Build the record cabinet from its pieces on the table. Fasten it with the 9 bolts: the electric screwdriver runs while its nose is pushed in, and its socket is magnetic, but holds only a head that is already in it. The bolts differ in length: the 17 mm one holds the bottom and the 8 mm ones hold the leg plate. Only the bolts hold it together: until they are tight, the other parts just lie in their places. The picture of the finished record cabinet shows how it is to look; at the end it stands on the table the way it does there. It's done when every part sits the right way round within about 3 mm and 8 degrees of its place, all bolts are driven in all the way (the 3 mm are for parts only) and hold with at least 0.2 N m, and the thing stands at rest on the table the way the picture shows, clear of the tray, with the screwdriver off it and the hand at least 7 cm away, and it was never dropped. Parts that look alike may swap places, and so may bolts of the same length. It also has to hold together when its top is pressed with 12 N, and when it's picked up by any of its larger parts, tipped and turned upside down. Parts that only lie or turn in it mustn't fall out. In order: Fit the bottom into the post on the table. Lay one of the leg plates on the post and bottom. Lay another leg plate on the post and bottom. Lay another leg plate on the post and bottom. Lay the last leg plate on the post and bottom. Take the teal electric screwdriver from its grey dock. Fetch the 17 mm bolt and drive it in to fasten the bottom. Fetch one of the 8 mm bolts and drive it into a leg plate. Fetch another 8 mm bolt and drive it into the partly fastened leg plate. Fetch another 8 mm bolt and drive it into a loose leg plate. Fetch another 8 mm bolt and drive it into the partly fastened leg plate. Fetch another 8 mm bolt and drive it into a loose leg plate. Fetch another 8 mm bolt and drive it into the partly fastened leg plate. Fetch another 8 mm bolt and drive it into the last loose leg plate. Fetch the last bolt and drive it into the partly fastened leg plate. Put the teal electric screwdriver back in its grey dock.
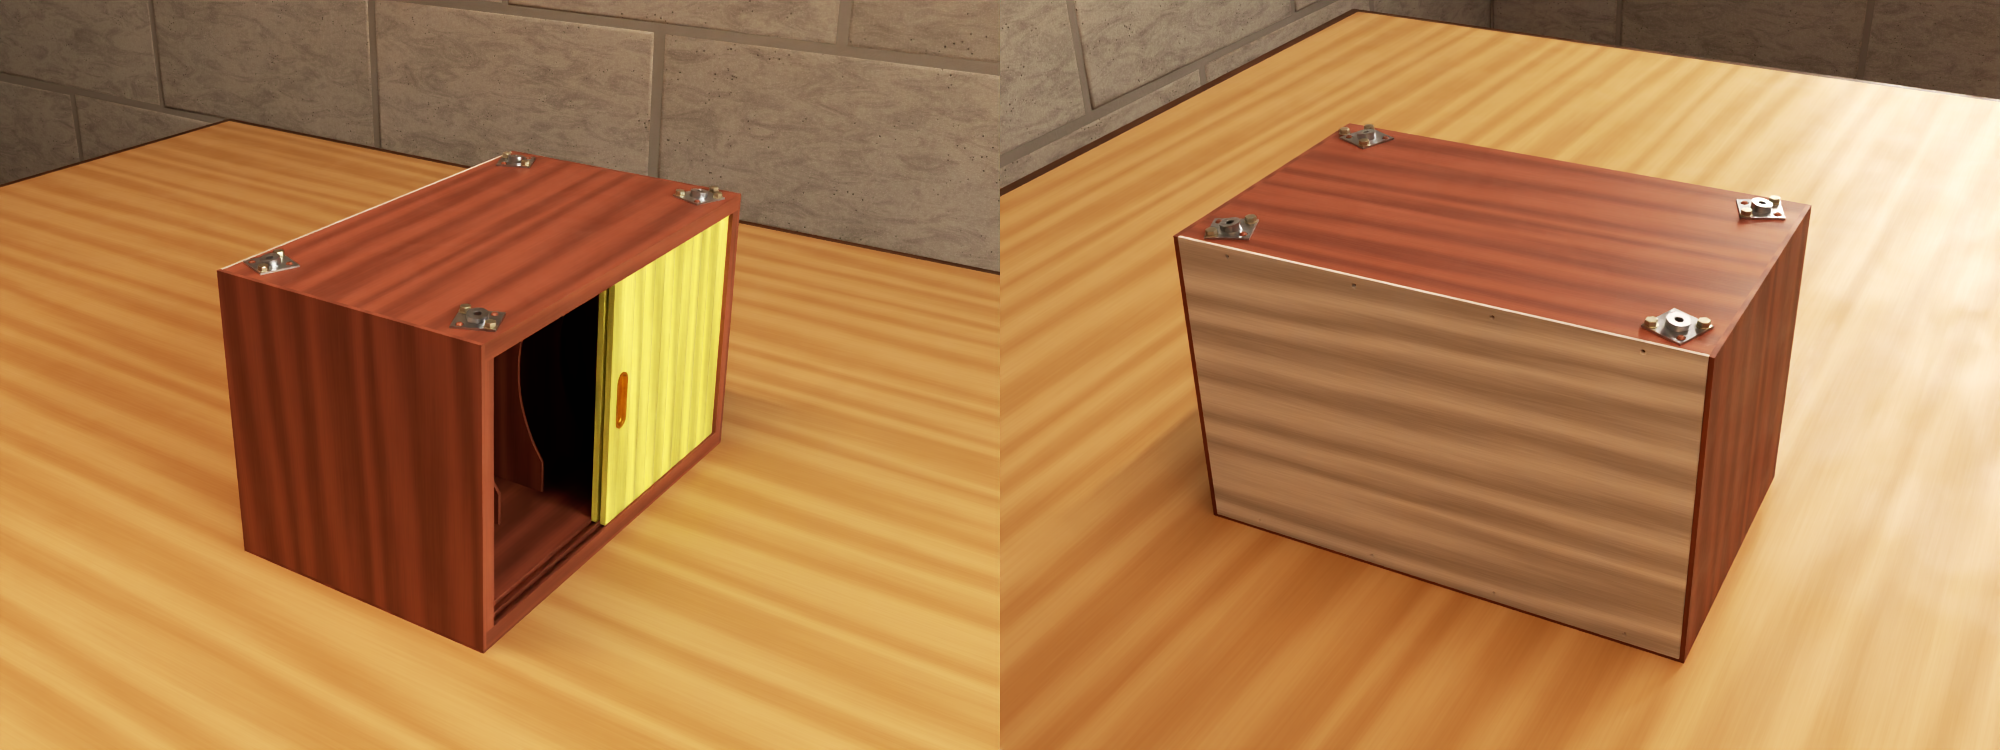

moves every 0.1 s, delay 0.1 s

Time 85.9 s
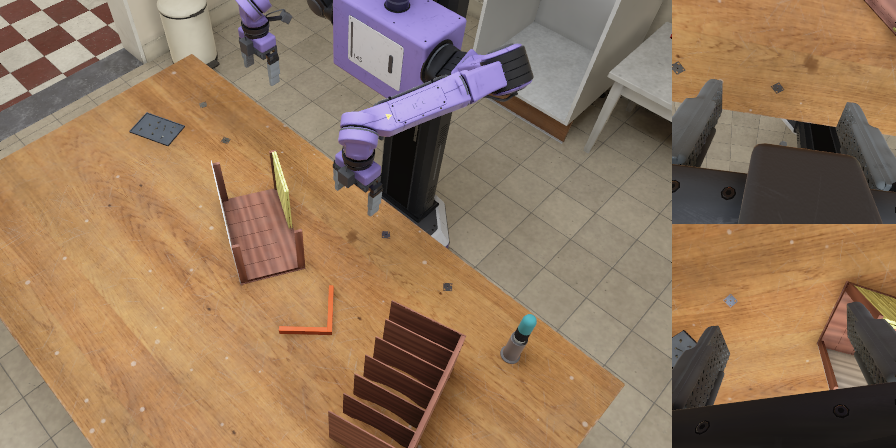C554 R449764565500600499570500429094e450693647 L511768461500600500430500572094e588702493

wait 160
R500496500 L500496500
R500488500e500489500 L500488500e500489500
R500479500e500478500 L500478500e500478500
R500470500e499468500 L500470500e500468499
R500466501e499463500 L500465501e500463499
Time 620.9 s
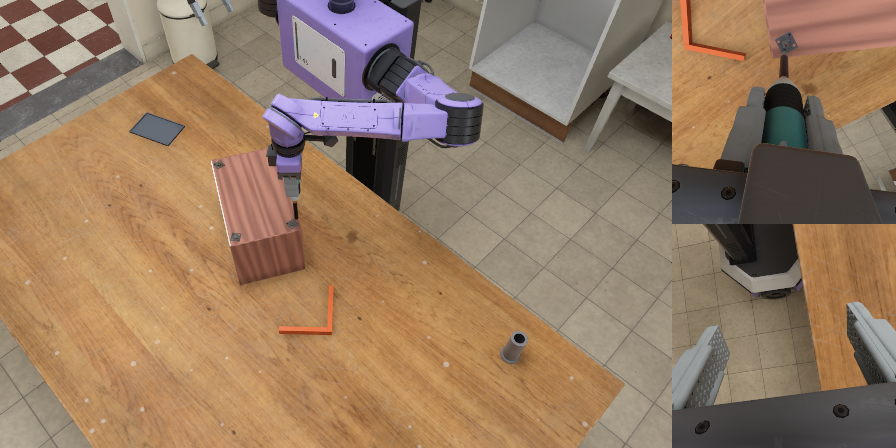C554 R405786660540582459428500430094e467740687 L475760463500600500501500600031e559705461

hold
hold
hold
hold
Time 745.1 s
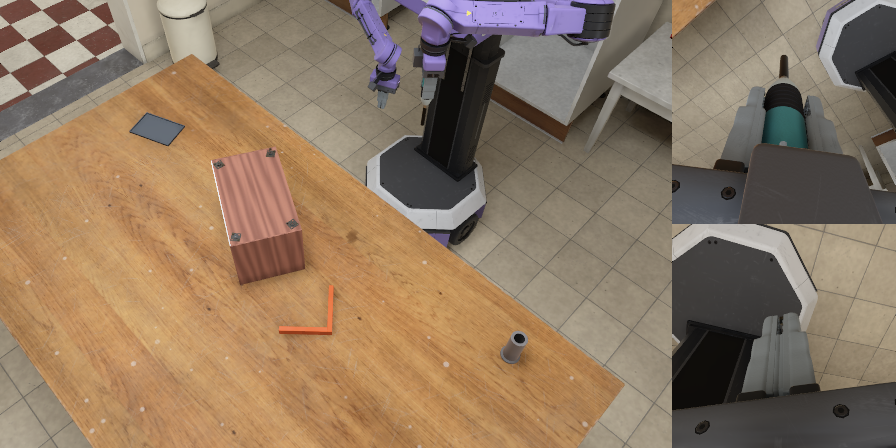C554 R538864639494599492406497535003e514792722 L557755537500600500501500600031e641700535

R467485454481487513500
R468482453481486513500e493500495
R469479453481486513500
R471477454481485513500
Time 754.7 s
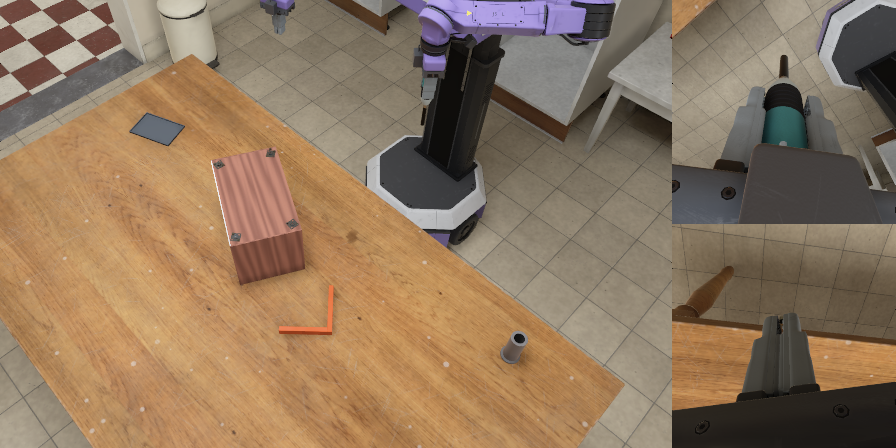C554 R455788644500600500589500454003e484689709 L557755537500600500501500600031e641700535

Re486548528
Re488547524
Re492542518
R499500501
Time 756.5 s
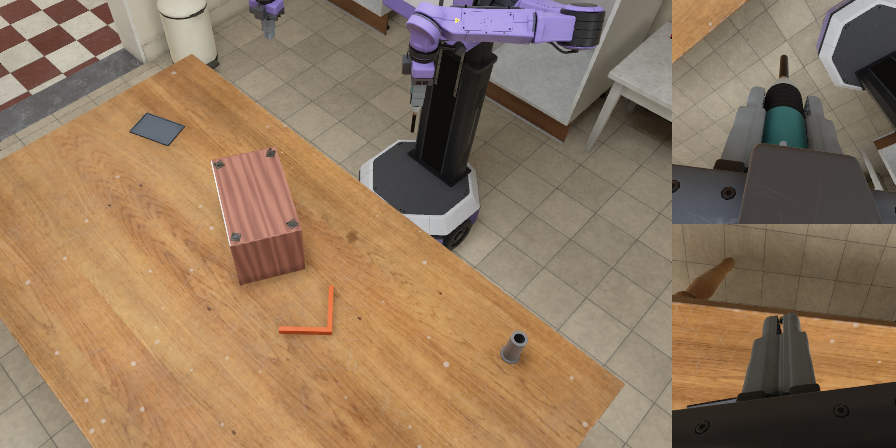C554 R444788634500600500589500454003e465711710 L546755527500600500501500600031e628701523

B562500500
B566500500
B569500500
B572500500
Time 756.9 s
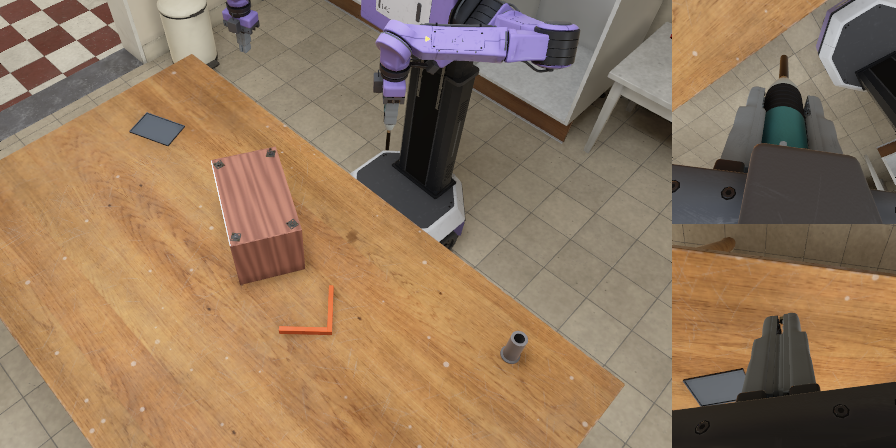C554 R427788619500600500589500454003e450711697 L529755512500600500501500600031e613701510

B574500499
B573500499
B571500500
B569500500
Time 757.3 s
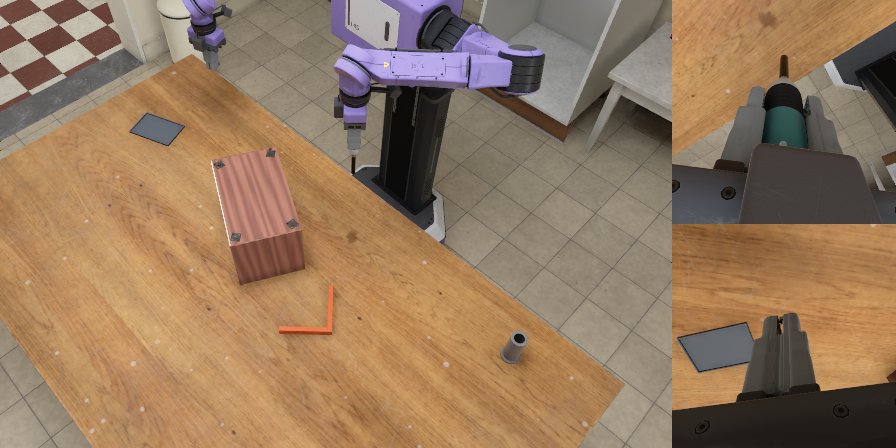C554 R405788599500600500589500453003e428711677 L507755491500600500501500600031e591701490

B565500500
B559500500
B552500500
B545500500
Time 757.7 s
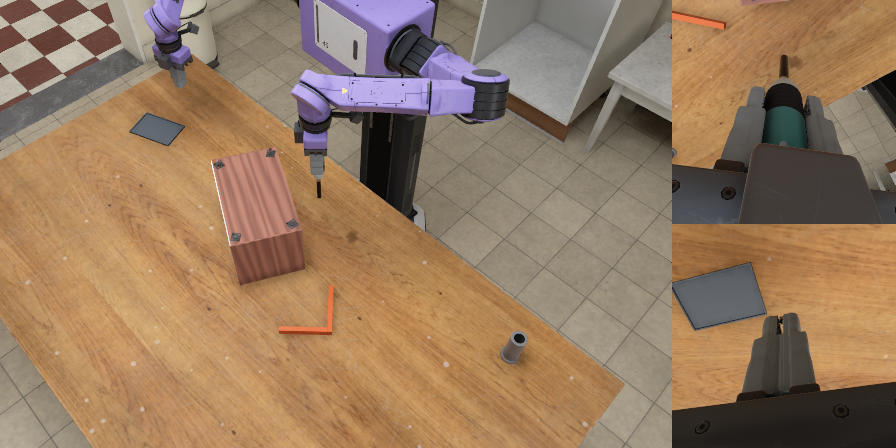C554 R382788578500600500589500454003e404711655 L484756471500600500501500600031e567701468

B538500500
B529500500
B519500499
B509500500
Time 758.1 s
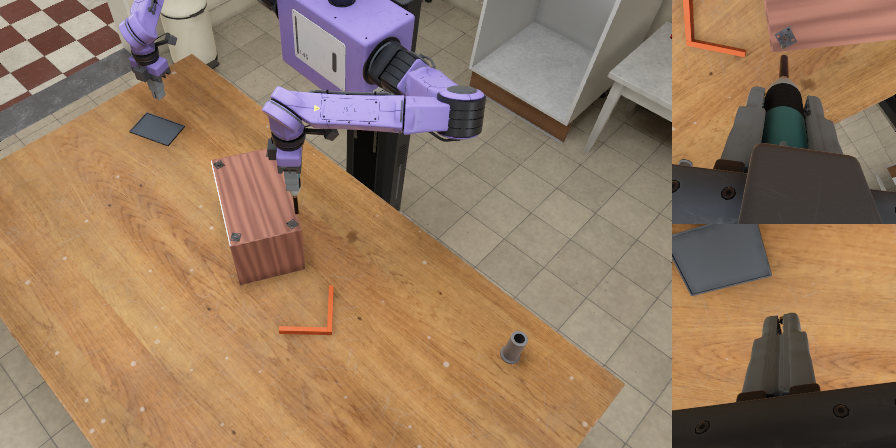C554 R371788569500600500589500453003e395711646 L473756461500600500501500600031e557701459

hold
hold
hold
hold
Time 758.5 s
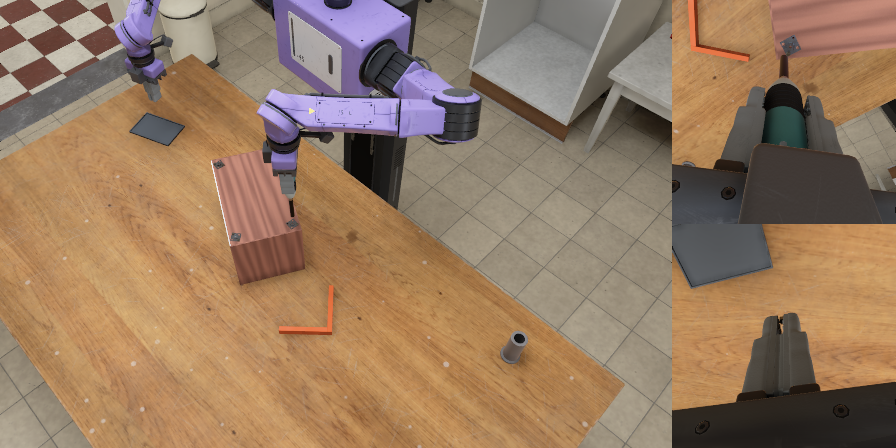C554 R371788568500600500589500454003e394711646 L473755461500600500501500600031e557701459

hold
hold
hold
hold
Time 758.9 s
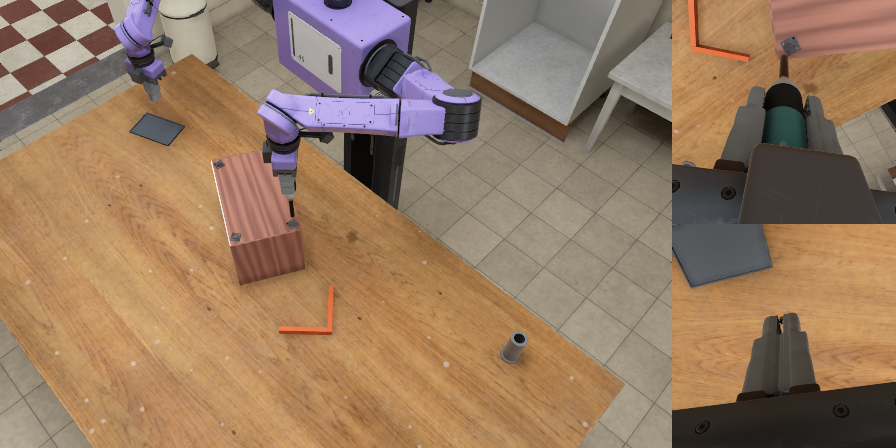C554 R371788568500600500589500453003e394711646 L473755461500600500501500600031e557701459

hold
hold
hold
hold
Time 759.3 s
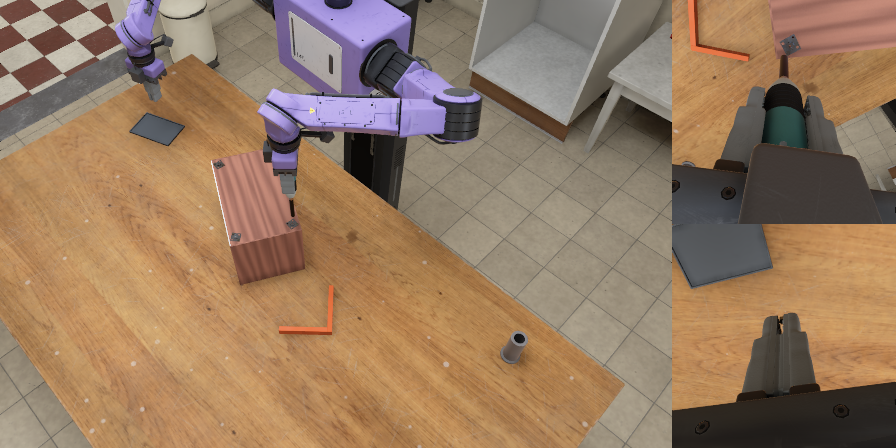C554 R371788568500600500589500453003e394711646 L473755461500600500501500600031e557701459

hold
hold
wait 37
R499501502
R497503505501501501500
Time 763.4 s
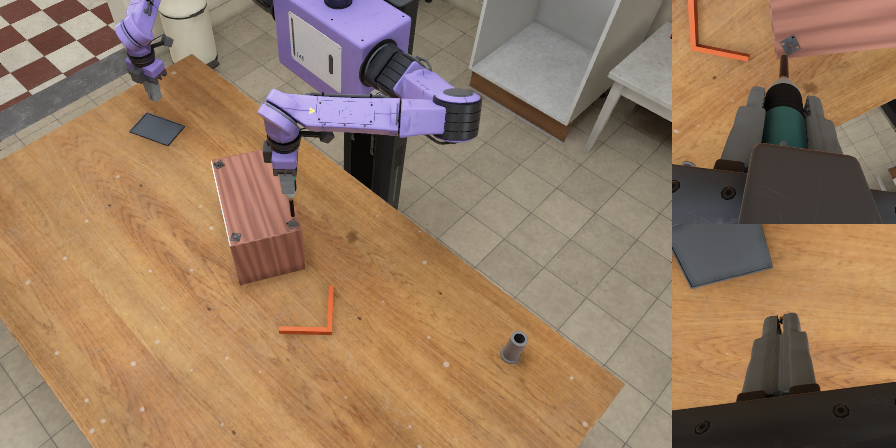C554 R371788568500600500589500453003e394711646 L473755461500600500501500600031e557701459

R492508511501502502500
R486514518502504503500
R480521524503506504500
R477528529504508505500
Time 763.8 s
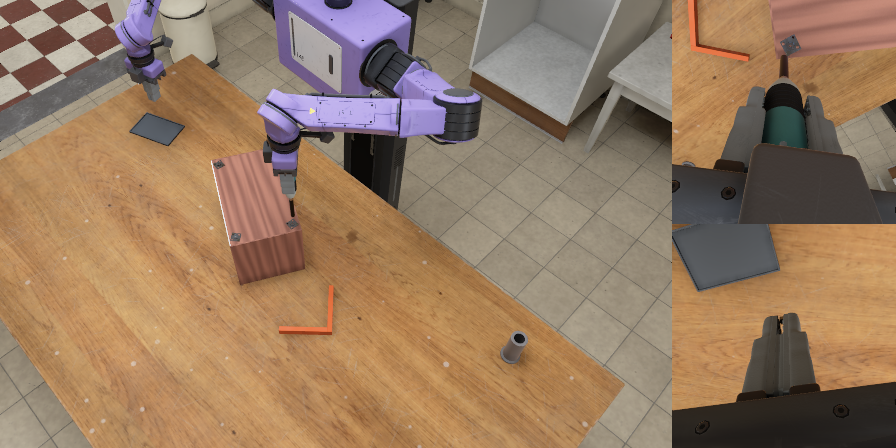C554 R368791572498600501587502451003e395714648 L473755461500600500501500600031e557701459

R475534530505508507500
R476538529505508507500e499515504
R477541526505508507500
R480543523504508507500
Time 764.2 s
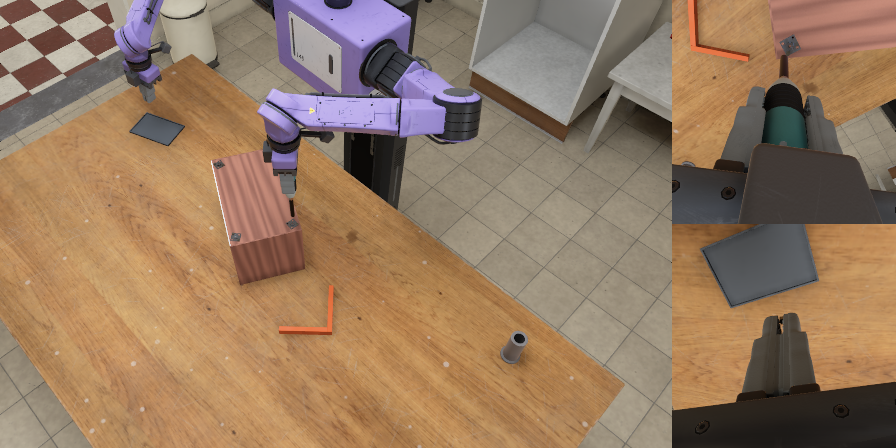C554 R361800580492600506583510445003e395717650 L473755461500600500501500600031e557701459

R483541519504508507500
R486537514503506506500
R490528509502504505500
R495520506501502503500
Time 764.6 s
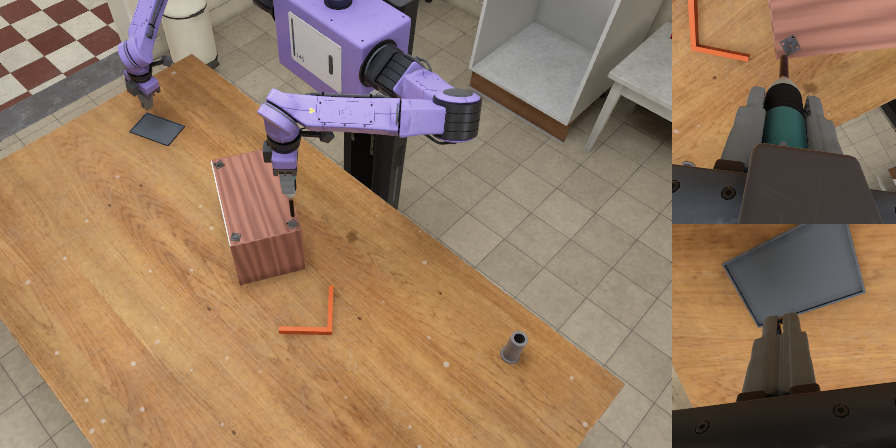C554 R355814587486598512576518438003e393719647 L473755461500600500501500600031e557701459

R498512503
hold
hold
hold
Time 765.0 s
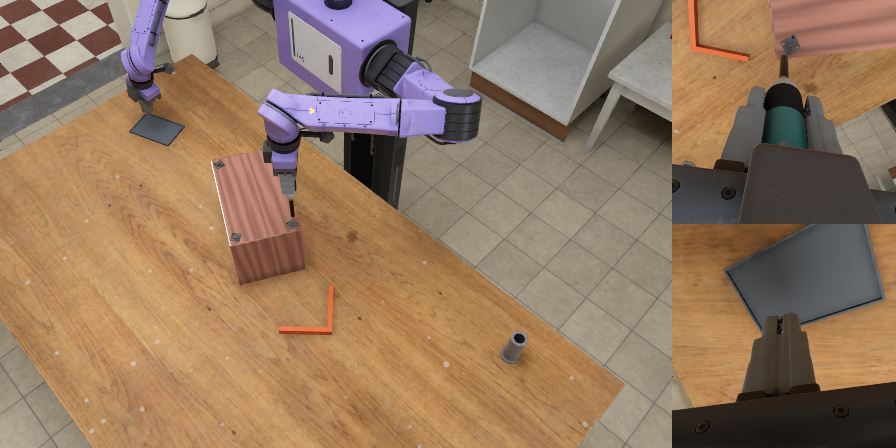C554 R353819588484598513575521437003e391719644 L473755461500600500501500600031e557701459

hold
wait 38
R500505500
R500511500
R500521501e494506490
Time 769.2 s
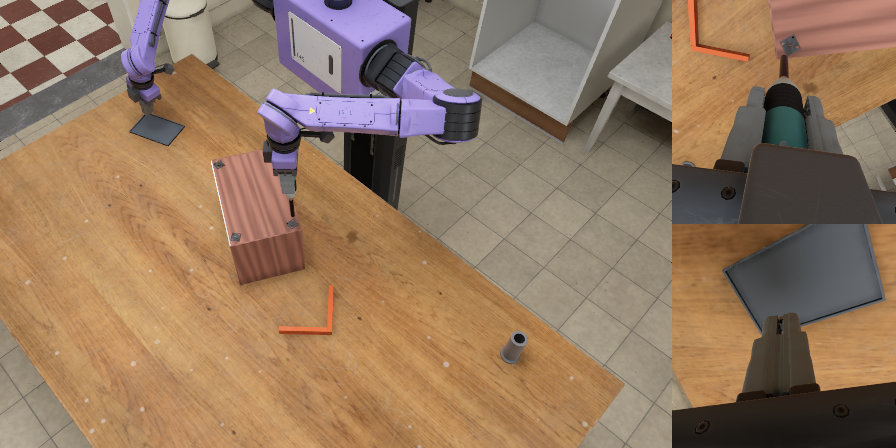C554 R353821588484598513575521437003e391719644 L473755461500600500501500600031e557701459

R500529501
R501534501
R501534500
R501529500
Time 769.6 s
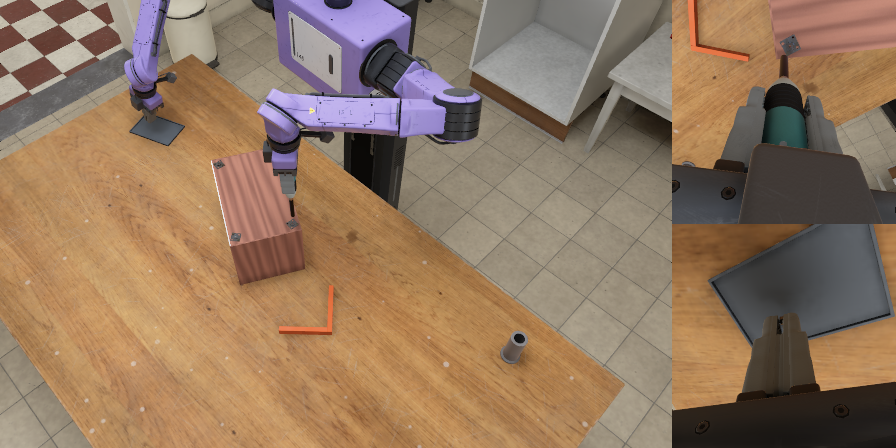C554 R353829588484598513575521437003e389721640 L473755461500600500501500600031e557701459

R500522499
R500514500
R500509500
hold
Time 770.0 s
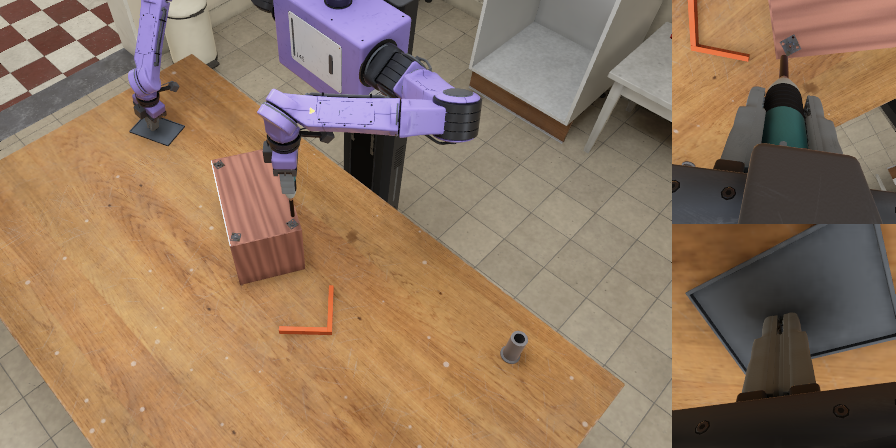C554 R353837588484598513575521437003e387723634 L473755461500600500501500600031e557701459

hold
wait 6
R500501500
hold
R500502500
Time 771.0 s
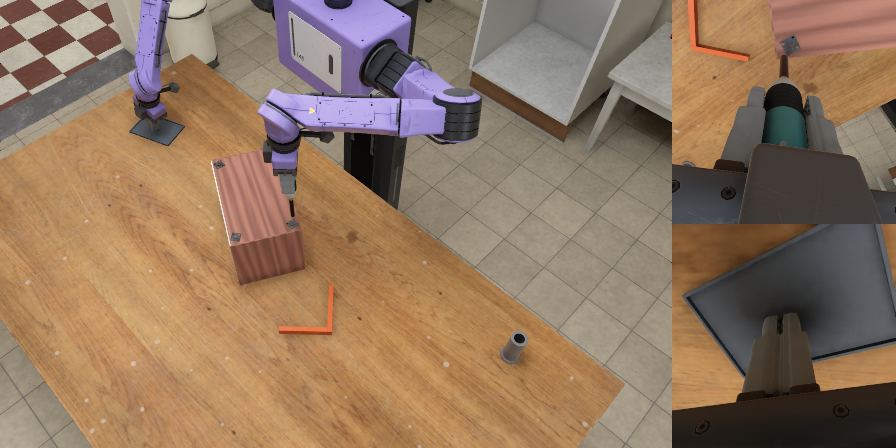C554 R354838588484598513575521437003e386723634 L473755461500600500501500600031e557701459

hold
R500502501
hold
hold
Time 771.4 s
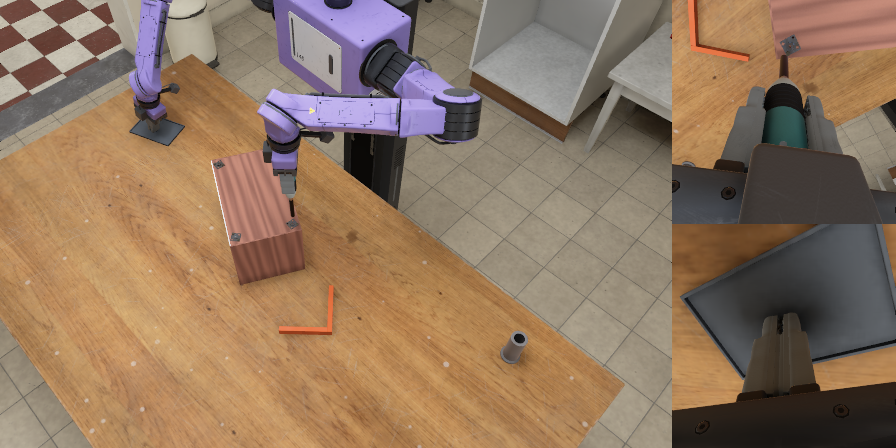C554 R354838588484598513575521437003e386723634 L473755461500600500501500600031e557701459

hold
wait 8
R500500500500500500515
R501500500500500500509
hold
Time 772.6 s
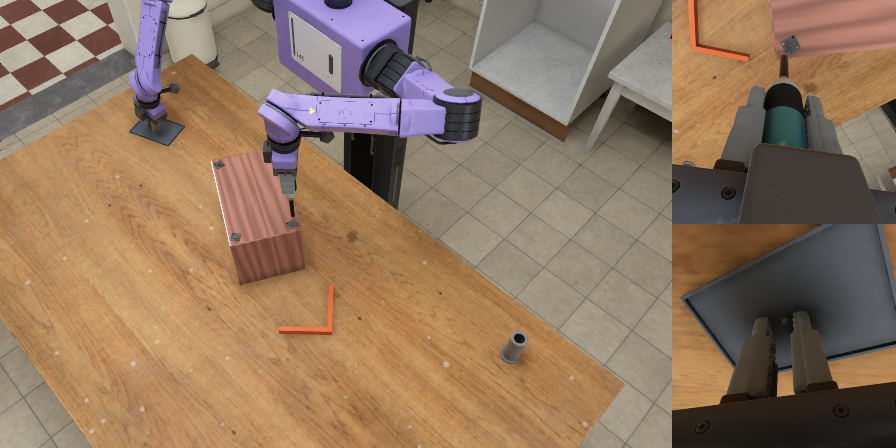C554 R354838588484598513575521437012e386724634 L473755461500600500501500600031e557701459

R501498500
R500495499
R500490498
R499486497
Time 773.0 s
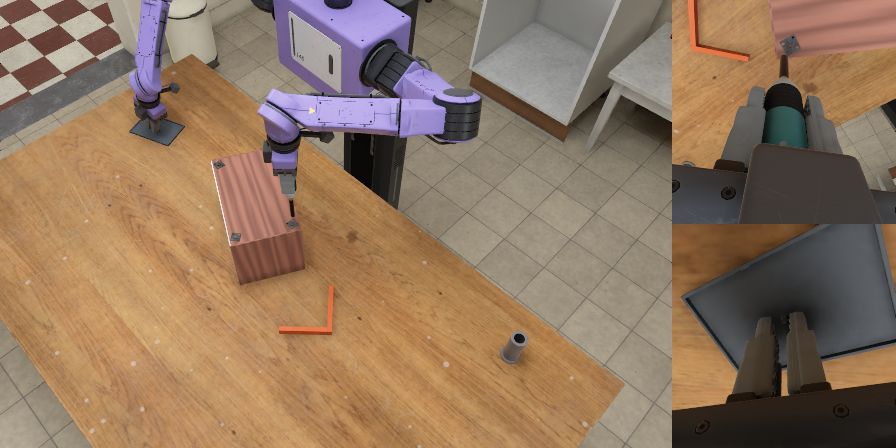C554 R354837588484598513575521437012e387723634 L473755461500600500501500600031e557701459

R498484497
R498485497
R498489498
hold
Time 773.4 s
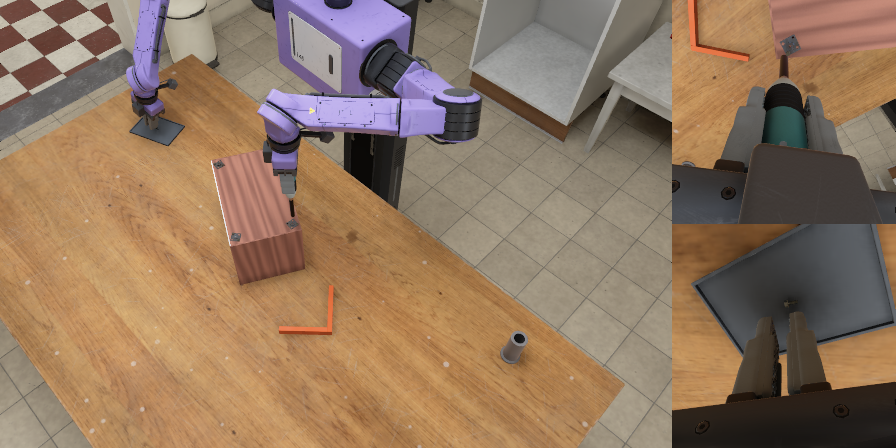C554 R353832587484598513575521437012e387721636 L473755461500600500501500600031e557701459

hold
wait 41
R500500500500497499500
R501499500500491497500
R502499500499480494503
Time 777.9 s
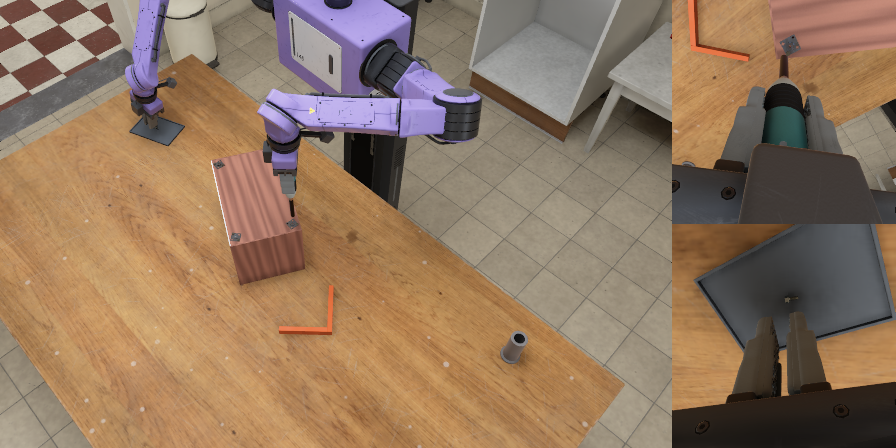C554 R353832587484598513576520438012e387721636 L473755461500600500501500600031e557701459

R504498500499465491500e505508516
R505499500498452488494
R506499500497442487500
R507500500495437487500
